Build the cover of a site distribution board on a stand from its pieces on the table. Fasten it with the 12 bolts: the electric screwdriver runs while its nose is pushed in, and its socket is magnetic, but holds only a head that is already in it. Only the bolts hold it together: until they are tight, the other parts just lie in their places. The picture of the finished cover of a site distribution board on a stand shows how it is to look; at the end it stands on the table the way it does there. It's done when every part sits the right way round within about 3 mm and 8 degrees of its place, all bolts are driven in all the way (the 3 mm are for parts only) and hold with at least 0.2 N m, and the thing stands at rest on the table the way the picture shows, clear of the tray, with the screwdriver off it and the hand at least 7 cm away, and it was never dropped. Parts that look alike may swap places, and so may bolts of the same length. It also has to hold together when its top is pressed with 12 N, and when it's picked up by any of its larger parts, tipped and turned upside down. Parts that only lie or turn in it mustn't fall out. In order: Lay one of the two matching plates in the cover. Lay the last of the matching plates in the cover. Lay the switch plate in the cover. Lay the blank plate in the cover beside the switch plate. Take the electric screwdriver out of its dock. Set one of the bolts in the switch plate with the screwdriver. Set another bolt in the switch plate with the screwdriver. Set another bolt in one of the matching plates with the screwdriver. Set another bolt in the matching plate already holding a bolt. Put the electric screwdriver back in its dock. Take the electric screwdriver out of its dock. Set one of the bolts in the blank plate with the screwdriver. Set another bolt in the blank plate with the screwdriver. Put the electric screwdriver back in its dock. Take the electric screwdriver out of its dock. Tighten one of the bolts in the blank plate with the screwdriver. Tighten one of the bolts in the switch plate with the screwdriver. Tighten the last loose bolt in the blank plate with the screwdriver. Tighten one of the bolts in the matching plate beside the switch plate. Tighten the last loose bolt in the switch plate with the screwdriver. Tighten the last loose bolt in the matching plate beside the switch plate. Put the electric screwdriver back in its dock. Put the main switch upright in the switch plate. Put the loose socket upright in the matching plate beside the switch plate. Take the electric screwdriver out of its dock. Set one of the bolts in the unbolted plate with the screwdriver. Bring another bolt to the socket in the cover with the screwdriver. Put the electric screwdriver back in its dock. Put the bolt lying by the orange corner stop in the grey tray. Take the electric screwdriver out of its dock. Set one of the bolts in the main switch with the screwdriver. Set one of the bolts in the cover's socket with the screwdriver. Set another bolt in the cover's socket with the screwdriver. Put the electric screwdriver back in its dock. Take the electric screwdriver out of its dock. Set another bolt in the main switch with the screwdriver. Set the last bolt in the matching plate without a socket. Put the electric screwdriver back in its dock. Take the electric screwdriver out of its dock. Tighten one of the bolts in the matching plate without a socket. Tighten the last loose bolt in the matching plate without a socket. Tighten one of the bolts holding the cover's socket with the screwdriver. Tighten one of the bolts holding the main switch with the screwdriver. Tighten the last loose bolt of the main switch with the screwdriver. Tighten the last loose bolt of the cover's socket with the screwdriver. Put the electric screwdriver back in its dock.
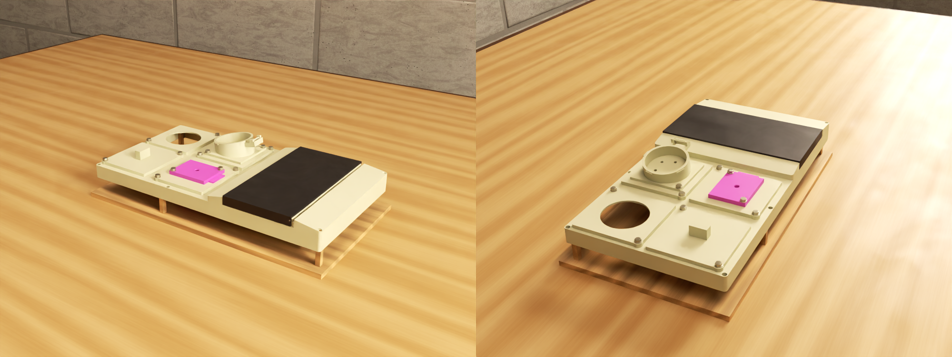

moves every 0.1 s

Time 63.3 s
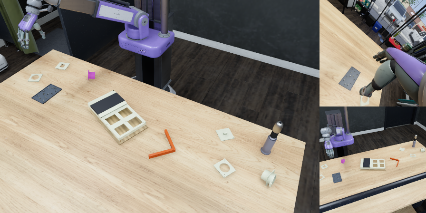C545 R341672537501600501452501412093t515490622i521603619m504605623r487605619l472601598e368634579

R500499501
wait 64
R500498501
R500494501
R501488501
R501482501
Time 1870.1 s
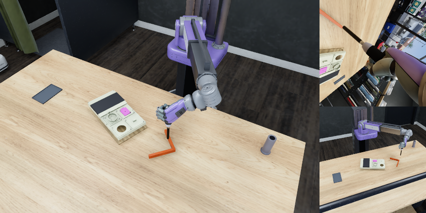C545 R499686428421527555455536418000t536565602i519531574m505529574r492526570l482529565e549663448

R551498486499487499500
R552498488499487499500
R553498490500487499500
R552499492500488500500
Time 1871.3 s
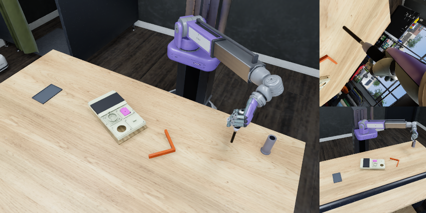C545 R567687417404527507503536407000t536565602i519531574m505529574r492526570l482529564e604663463

R552497505499488499500
R553498508499488499500
R553498509500488499500t498503498
R552498510500489500500l503501498
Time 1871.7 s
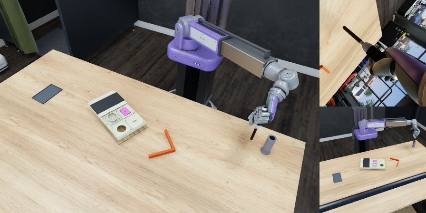C545 R590686419404527489520535409000t536565602i519531574m505529574r492526570l482529564e619663471

R552497510499489500500
R552498511499489499500
R546500510500491499500
R541502509500492499500
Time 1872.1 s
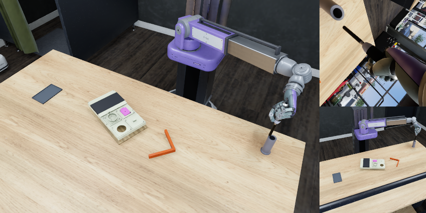C545 R611686423407527475534535412000t536565602i519531574m505529574r492526570l482529564e634664479

R531504506500495499500
R521505503500497499500
R512505501
R505503501
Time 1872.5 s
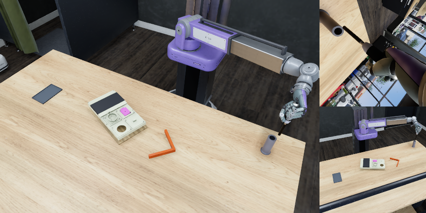C545 R622689424409527470539534414000t536565602i519531574m505529574r492526570l482529564e642666482

hold
hold
R499499500
hold
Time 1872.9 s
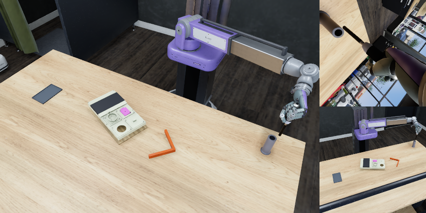C545 R622690424409527470539534414000t536565602i519531574m505529574r492526570l482529564e642666482

hold
hold
R499498501501500500500i500501484
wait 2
R499498501500500499500
hold
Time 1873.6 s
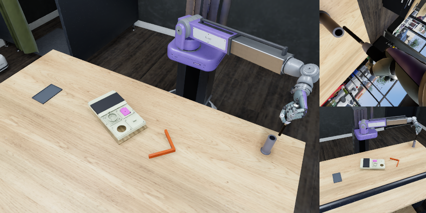C545 R622689424409527470539535415000t536565602i519531574m505529574r492526570l482529564e642666482

R497499501
R492500501
R486502501
R483506500
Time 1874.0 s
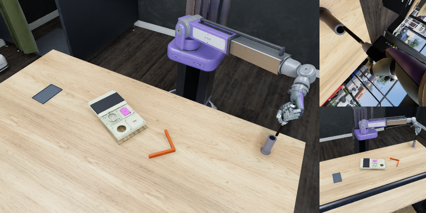C545 R618691424409527470539535415000t536565602i519531574m505529574r492526570l482529564e639667482

R485511499
R491517500
R496522501i501500484l503501499
R499527501
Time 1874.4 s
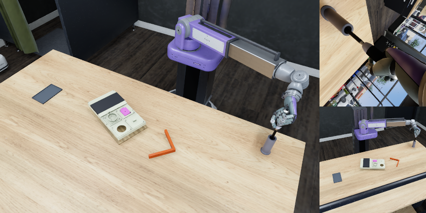C545 R615699423409527470538535415000t536565602i519531574m505529574r492526570l482529565e635673482

R500530501
R500530500
R500525500
R500518501
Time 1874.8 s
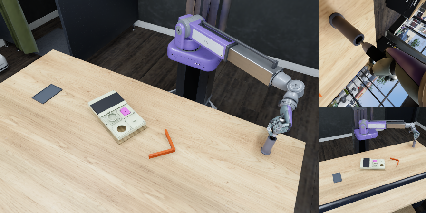C545 R615711423408527470538535414000t536565602i519531574m505529574r492526570l482529565e636684482

R499511502
Rl503501498
R499500501
hold
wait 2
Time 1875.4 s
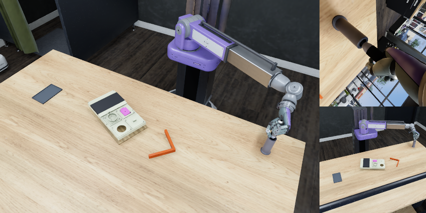C545 R615714423409527470538535415000t536565602i519531574m505529574r492526570l482529564e635687482

R499500500
R499503500
R499504501
R500503501
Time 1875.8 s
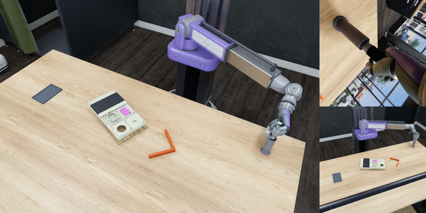C545 R615716423409527470538535415000t536565602i519531574m505529574r492526570l482529564e635689482

R500502501
R499503501
R499503501
R499503501
